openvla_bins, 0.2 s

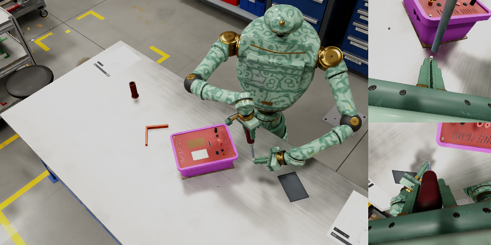R 299 53 1557, 25 67 70, -50 -53 68, 35. L 360 191 1694, -77 17 62, 32 -74 60, 2. Base. Camera 1521, -6 -64 -76

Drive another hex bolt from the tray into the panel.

128 128 128 127 128 128 52 128 128 128 128 128 128 0 128 128 128
